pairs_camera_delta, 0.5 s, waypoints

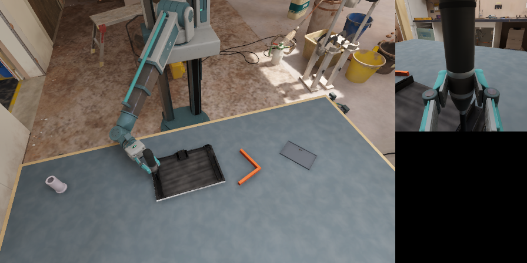R -181 137 857, 72 53 -45, -69 58 -43, 34. Base. Camera 909, -3 -61 -79

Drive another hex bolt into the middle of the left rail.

position x=+0 y=+1 z=+2 rotation rx=-0.1 ry=+0.0 rz=+0.0 grip=-34
